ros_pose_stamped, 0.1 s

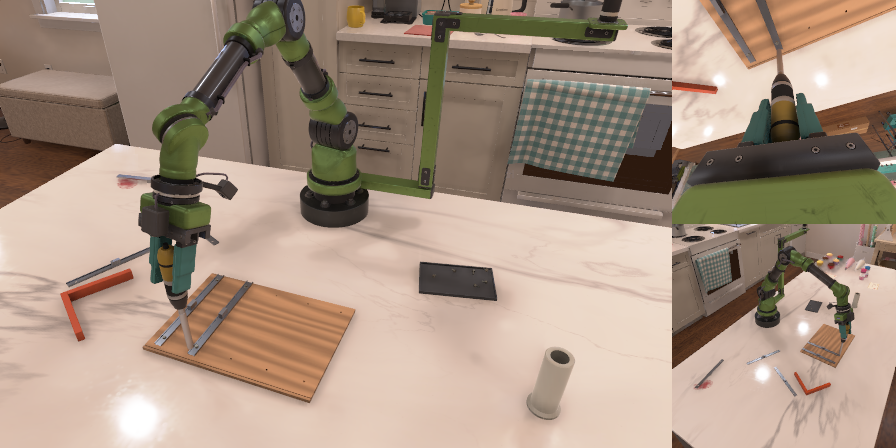R 533 -71 172, 32 -6 -95, 21 98 1, 35. Camera 988 351 632, -79 -28 -54, -33 95 -1
pose: {position: {x: 0.5333, y: -0.0706, z: 0.1725}, orientation: {x: 0.105, y: 0.981, z: -0.014, w: 0.164}}
gripper: {position: 0.0347}

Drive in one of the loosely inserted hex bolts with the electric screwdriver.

pose: {position: {x: 0.5259, y: -0.0682, z: 0.1695}, orientation: {x: 0.096, y: 0.982, z: -0.013, w: 0.164}}
gripper: {position: 0.0248}
